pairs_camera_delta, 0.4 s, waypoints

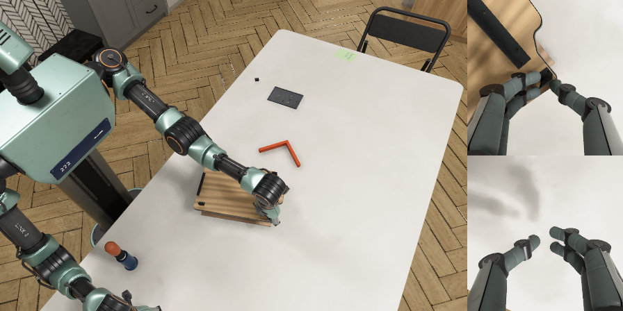R -243 506 921, 21 55 81, 83 -54 15, 12, tips 0 -15 146, 12 14 146, -12 14 147. L 112 202 1043, 6 46 89, 59 70 -40, 11, tips 0 15 146, 12 -14 146, -12 -14 147. Base. Camera 1088, -5 -56 -83

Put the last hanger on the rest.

R: position x=+0 y=-1 z=-2 grip=+1 thumb thumb_x=+0 thumb_y=+0 thumb_z=+0 index index_x=+0 index_y=+0 index_z=+0 middle middle_x=+0 middle_y=+1 middle_z=+0 | L: position x=-3 y=-23 z=-35 grip=+1 thumb thumb_x=+0 thumb_y=+0 thumb_z=+0 index index_x=+0 index_y=+0 index_z=+0 middle middle_x=+0 middle_y=+0 middle_z=+0 | base forward=+0 left=+0 turn_left=+0.0
